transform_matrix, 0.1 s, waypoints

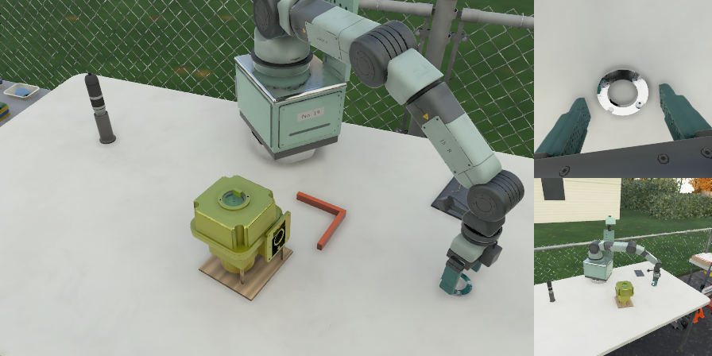R -102 609 32, 0 -1 -100, -97 -24 0, 82. Camera 514 995 810, -32 -69 -65, -91 42 0
matrix: 0.243 -0.970 0.002 -0.102 -0.970 -0.243 -0.005 0.609 0.006 -0.001 -1.000 0.032; gripper: 0.082

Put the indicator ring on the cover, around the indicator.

matrix: 0.246 -0.969 0.002 -0.100 -0.969 -0.246 -0.001 0.608 0.001 -0.002 -1.000 0.030; gripper: 0.076
